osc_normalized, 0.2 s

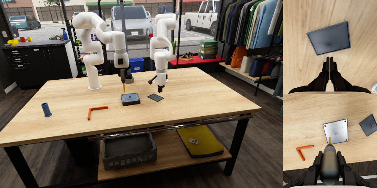R 394 -70 236, 1 0 -100, 17 99 0, 36. L 381 218 67, 0 0 -100, -96 -28 0, 1. Camera 1522 -112 629, -88 14 -45, 17 98 -4

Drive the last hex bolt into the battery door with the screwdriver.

[0.000, 0.001, 0.000, 0.000, 0.000, 0.000, 1.00, -0.022, 0.065, -0.023, -0.162, -0.046, 0.005, 0.66]
